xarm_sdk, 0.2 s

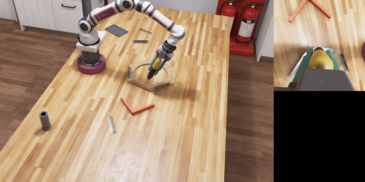R 398 -122 143, -42 -22 -88, -89 31 35, 31. Camera 603 -1361 1107, -17 73 -66, 97 25 2
arm.set_servo_cartesian([398.2, -122.3, 142.7, 158.5, -18.9, -102.0])
arm.set_gripper_position(328)

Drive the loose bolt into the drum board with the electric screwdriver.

arm.set_servo_cartesian([401.2, -124.1, 138.6, 156.7, -18.8, -101.3])
arm.set_gripper_position(0)
